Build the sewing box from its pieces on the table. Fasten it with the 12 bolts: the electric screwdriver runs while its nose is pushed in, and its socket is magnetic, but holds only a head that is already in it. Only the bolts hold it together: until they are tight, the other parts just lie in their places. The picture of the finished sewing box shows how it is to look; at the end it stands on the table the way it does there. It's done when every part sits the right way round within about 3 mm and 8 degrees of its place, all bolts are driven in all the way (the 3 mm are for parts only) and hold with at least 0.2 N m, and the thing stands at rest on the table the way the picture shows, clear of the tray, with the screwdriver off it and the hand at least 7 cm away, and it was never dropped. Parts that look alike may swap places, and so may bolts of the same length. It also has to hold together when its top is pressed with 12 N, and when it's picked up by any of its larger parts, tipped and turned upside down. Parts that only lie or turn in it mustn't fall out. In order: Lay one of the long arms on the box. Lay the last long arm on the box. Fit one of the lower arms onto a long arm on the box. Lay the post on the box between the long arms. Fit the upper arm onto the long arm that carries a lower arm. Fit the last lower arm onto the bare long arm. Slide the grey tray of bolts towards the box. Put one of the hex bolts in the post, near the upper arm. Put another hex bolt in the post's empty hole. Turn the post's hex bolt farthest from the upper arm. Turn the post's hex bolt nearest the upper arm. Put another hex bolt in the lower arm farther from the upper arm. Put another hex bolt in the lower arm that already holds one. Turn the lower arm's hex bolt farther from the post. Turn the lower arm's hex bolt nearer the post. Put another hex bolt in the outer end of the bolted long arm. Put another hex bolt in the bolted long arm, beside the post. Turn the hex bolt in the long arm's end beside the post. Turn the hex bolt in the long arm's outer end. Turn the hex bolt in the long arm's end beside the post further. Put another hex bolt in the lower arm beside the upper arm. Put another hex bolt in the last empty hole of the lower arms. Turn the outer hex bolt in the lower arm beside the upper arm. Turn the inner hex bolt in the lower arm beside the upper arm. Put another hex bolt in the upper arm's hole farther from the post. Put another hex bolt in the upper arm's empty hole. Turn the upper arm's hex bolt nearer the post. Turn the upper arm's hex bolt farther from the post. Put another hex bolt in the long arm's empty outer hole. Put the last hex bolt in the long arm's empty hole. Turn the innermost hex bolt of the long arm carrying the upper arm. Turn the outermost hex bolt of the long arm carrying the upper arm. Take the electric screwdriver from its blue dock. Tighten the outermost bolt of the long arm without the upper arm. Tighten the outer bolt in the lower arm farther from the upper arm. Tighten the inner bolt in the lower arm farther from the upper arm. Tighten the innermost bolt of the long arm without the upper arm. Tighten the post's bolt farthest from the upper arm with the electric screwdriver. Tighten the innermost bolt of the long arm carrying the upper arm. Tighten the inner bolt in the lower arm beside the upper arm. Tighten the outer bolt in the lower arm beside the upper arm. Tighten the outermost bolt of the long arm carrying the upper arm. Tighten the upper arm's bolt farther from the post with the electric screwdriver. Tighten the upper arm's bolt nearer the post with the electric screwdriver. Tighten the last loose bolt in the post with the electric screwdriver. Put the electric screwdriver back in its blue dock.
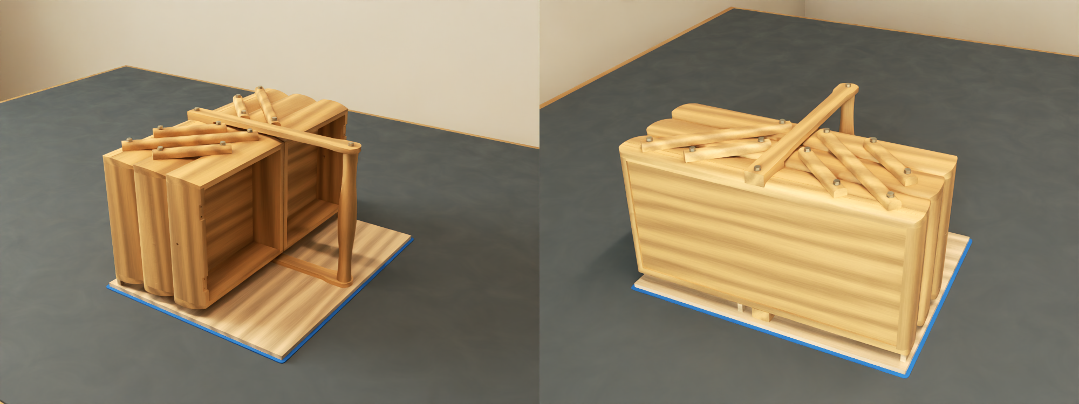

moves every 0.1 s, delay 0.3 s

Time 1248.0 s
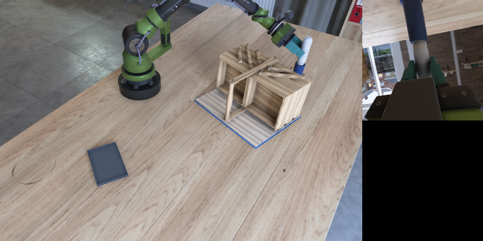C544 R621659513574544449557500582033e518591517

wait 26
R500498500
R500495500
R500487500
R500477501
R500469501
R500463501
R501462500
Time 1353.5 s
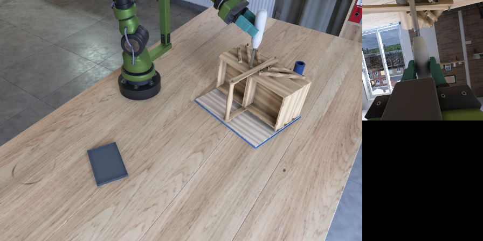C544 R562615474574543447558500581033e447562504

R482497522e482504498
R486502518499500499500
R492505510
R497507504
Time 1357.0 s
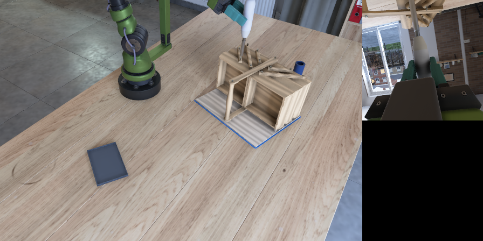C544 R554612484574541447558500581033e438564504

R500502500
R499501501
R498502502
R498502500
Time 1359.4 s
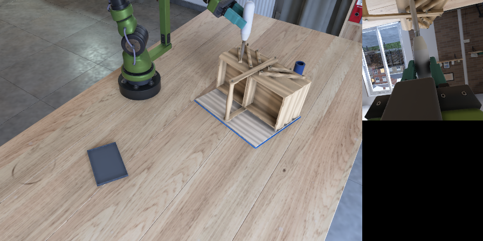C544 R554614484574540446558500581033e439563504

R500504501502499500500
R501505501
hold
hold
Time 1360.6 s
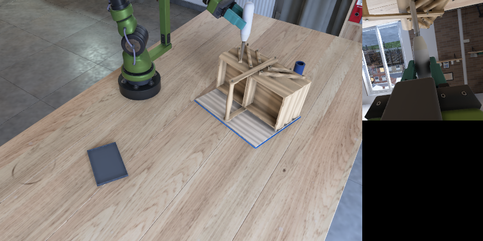C544 R554615484575539446558501581033e439563504

hold
hold
hold
hold
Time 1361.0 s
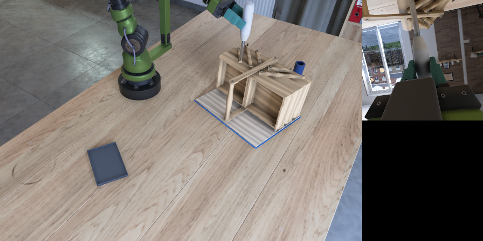C544 R554615484574540446558501581033e439563504

hold
hold
hold
hold
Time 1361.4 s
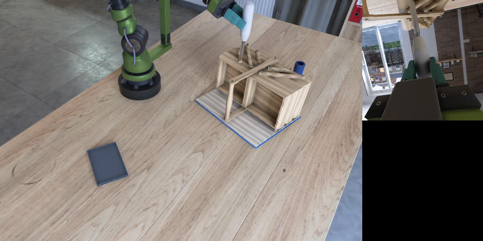C544 R554615484575539446558501581033e439563504

R500505501
hold
R501506501
hold
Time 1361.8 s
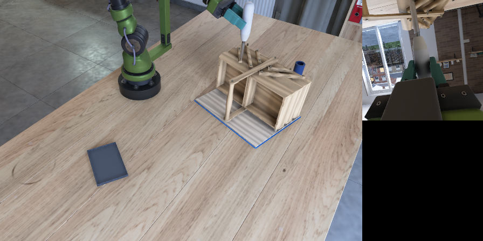C544 R554615484574539446558501581033e439563504

hold
hold
R500506501
hold
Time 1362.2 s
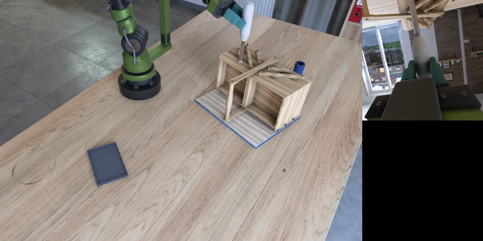C544 R554615484574539446558501581033e439563504

hold
hold
hold
hold
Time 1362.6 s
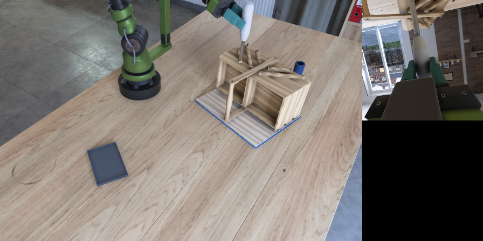C544 R553615484574539446558501581033e439563504

hold
hold
hold
hold
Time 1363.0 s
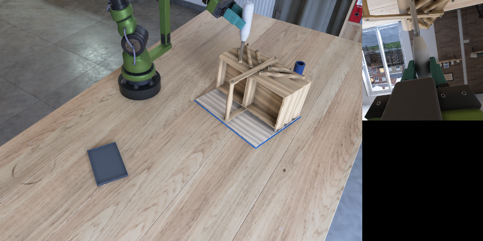C544 R553615484574540446558501581033e439563504

hold
hold
hold
hold
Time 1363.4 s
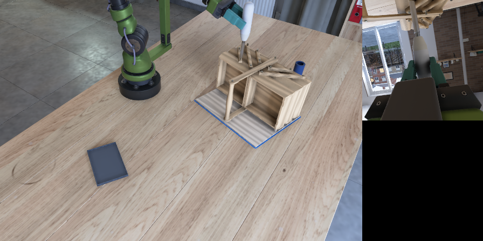C544 R554615484575538447558500582033e439563504

hold
hold
hold
hold
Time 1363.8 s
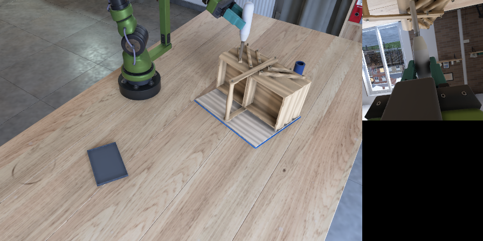C544 R553615485575540447558501581033e439563504

R500503500
R500501501
R501498501
R501495500
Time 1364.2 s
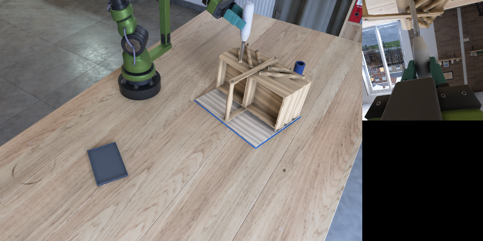C544 R554615484575538446558501581033e439563504

R500495499
R500493500
hold
R501496500
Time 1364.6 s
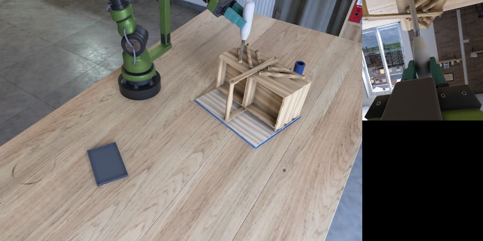C544 R554613484574541447558500581033e439564504

hold
R500498500
hold
hold
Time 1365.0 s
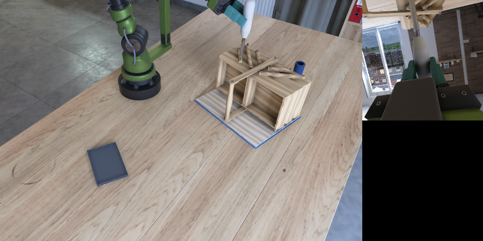C544 R554612484575541447558500582033e438564504

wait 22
R500500500
R500501500
R500503500
R500503500
R500503500
R500502500
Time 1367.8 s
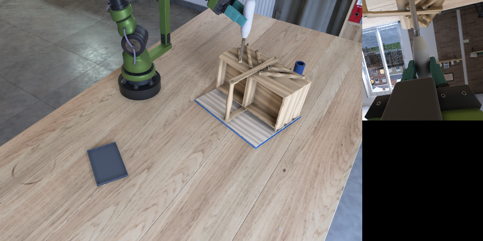C544 R554612484575541447558500581033e438564504

R500502500
R499502499
R498501497
R500501497
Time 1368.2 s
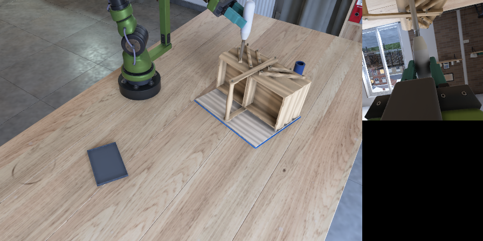C544 R554613484575541447558500582033e439563504

R502499499
R503499500
R503499502
R501499503
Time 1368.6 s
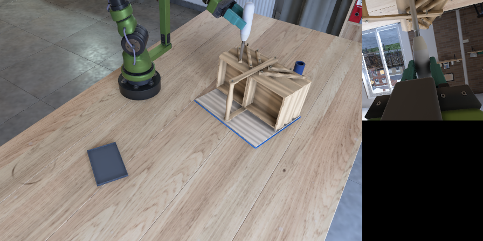C544 R554614484575541448558498582033e438564504

R499499503
R498499502
R497499501
R497499500
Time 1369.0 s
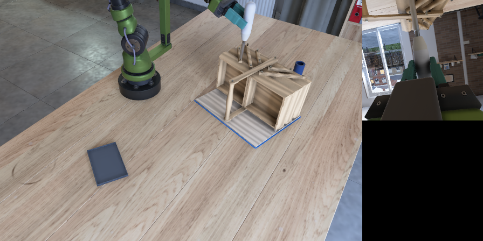C544 R554614484574541447558501581033e440563504

R498499498
R499499497
R501499496
R502499497
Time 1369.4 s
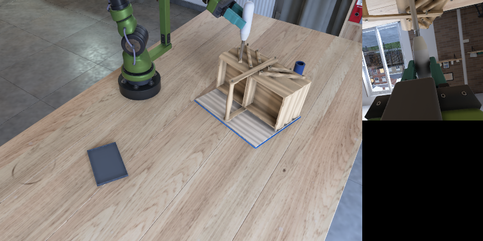C544 R553614484575540447558500582033e439564504

R502499499
R502499500
R502499502
R501499502
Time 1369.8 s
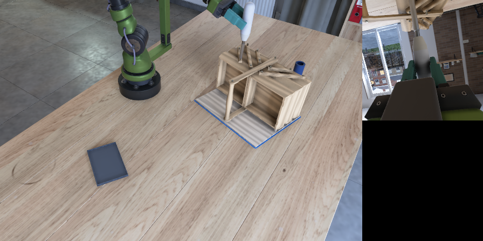C544 R554614484575541448558499582033e439564504

R499499503
R498499502
R498499501
R498499500
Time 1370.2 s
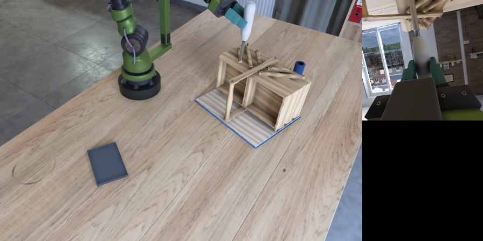C544 R554614484574541447558500581033e440563504

R498499499
R499499498
R500499498
hold
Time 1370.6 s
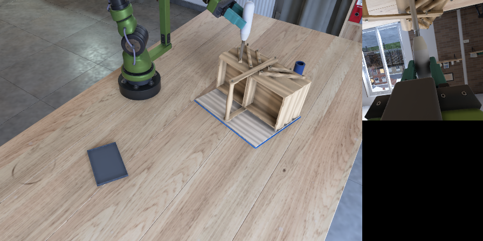C544 R554614484575540447558500581033e439563504

R501500501
R501501501
R500502501
R499503500
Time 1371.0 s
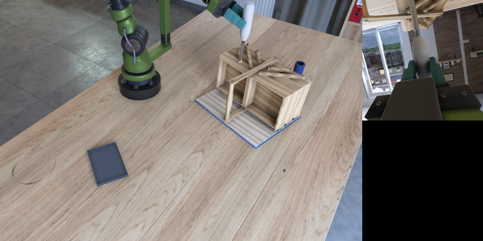C544 R554614484575541447558499582033e438564504

hold
R500504499
R500504500
R500504500
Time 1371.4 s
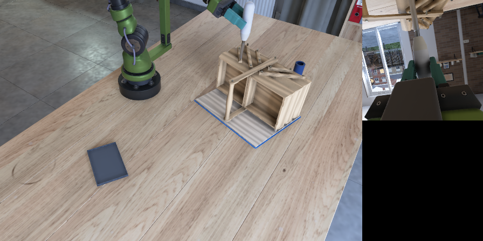C544 R554614484575540447558500582033e439563504

hold
R500504499
hold
R500504499
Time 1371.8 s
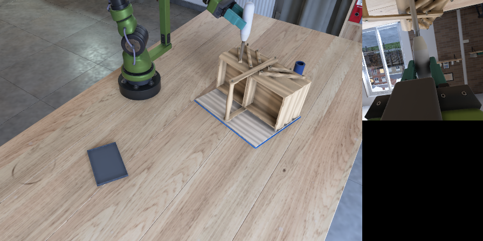C544 R554615484575540447558500582033e439563504

hold
hold
hold
hold
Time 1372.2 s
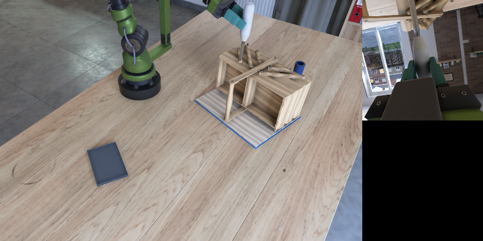C544 R554615484575540447558500582033e439563504

hold
R500503500
hold
hold
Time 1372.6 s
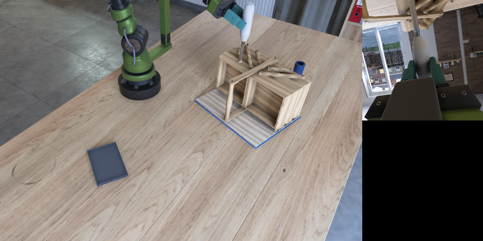C544 R554615484575540447558500582033e439563504

hold
hold
hold
hold
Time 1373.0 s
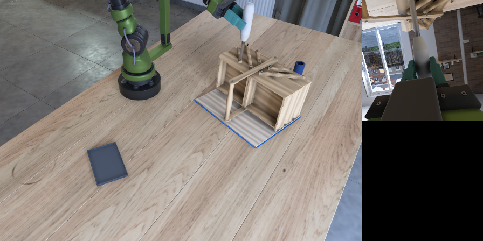C544 R554615484575540447558500582033e439563504

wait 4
R500504500
hold
R500504500
hold
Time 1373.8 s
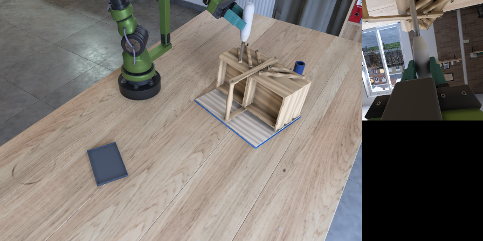C544 R554615484575540447558500582033e439563504

R500504499
hold
R500504499
hold
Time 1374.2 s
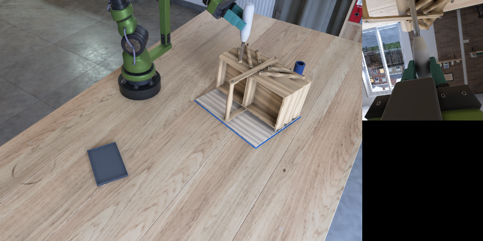C544 R554615484575540447558500582033e439563505

hold
R500504499
hold
hold
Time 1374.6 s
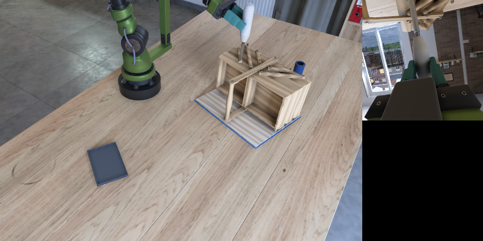C544 R554616484575540447558500582033e439563505

R500504499
hold
R500504500
hold
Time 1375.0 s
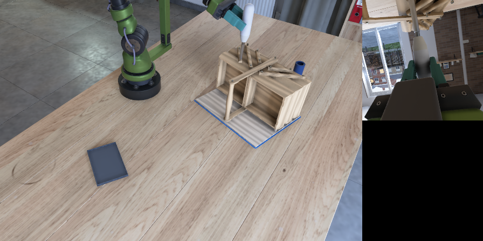C544 R554616484575540447558500582033e439563505

hold
hold
hold
R500504499
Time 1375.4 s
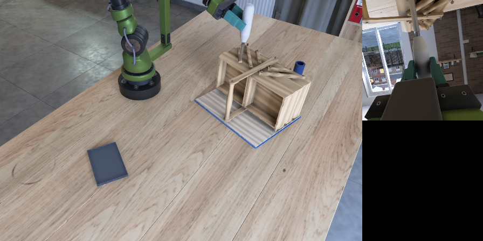C544 R554616484575540447558500582033e440563505

hold
R500504499
hold
hold
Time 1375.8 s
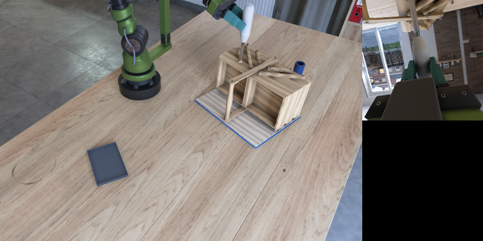C544 R554616484575540447558500582033e440563505

hold
R500504499
hold
hold
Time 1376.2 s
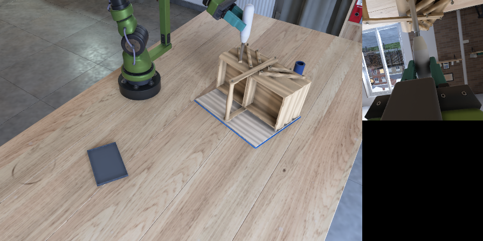C544 R554616484575540447558500582033e440563505

hold
R500504500
hold
hold
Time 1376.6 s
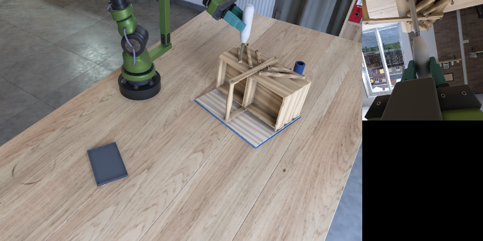C544 R554616484575540447558500582033e440563505

hold
hold
hold
hold
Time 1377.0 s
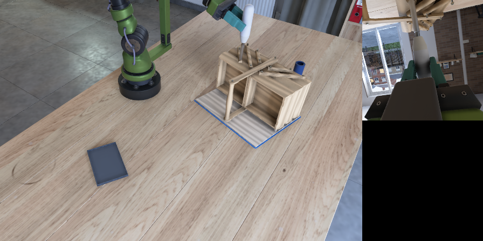C544 R554616484575540447558500582033e440563505

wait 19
R500503499
R500499500
R500492500
R500483501
R500475508
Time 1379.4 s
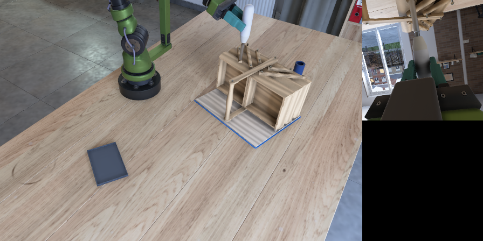C544 R554616484575540447558500582033e440563505

R501483524
R502493536499500499500
R502500536
R501502528499500499500
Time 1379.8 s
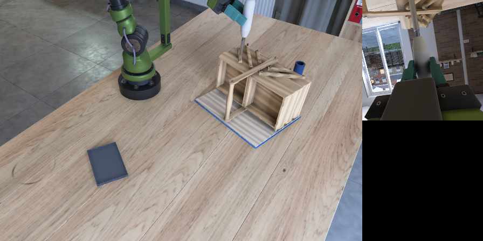C544 R554610486574541447558500581033e438564504

R501506516
R501507506
R500505501
hold
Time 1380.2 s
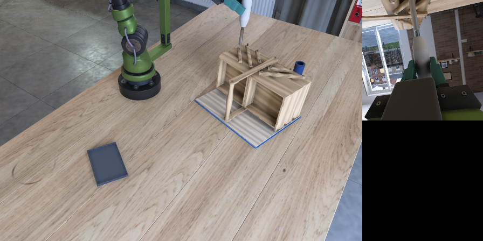C544 R554609499575540446558500581033e442563505

hold
hold
hold
hold
hold
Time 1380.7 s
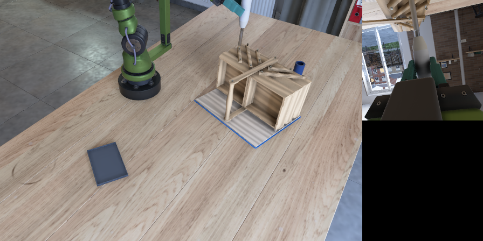C544 R554611501575540447558500581033e443562505

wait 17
R500500500
R500503500
R500504500
R500504500
R500503501
R500503500
R499502500
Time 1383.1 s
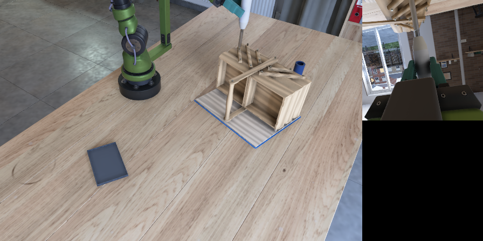C544 R555613501575539447558500581033e444562505

R499501501
R498501501
R499501499
R499501498
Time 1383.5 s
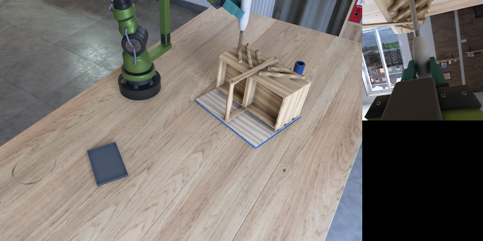C544 R554614501575539447558500581033e445562505

R501500497
R502499498
R502499499
R502499501
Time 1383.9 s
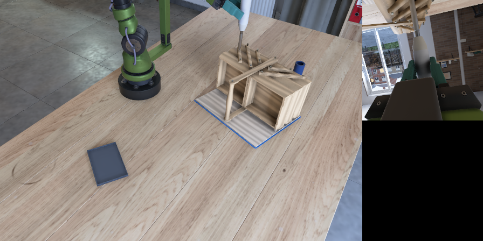C544 R554614501575539447558499582033e444562505

R502499502
R501499502
R499499502
R498499502
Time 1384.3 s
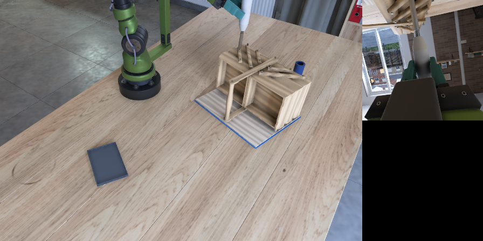C544 R555614501574540447558500581033e445562505

R498499501
hold
R500500500
R501501500
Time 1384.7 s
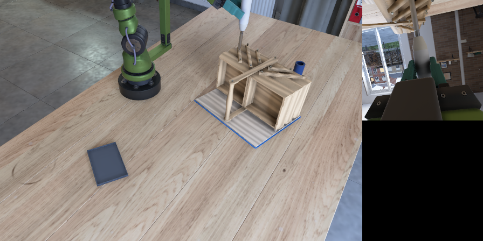C544 R555614501575539446558501581033e445562505

R500502499
R500503499
R500504499
hold
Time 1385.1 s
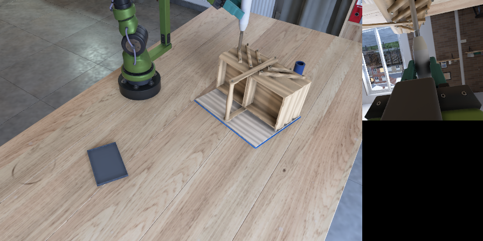C544 R555614501575539446558501581033e445562505

R500504499
hold
R501504500
R501504500
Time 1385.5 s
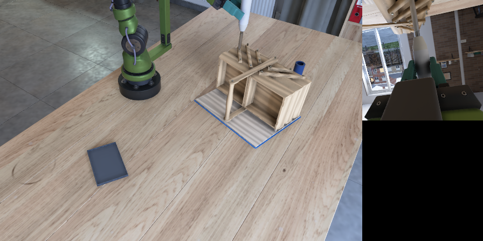C544 R555615501575539446558500581033e445562505

hold
R500504499
hold
hold
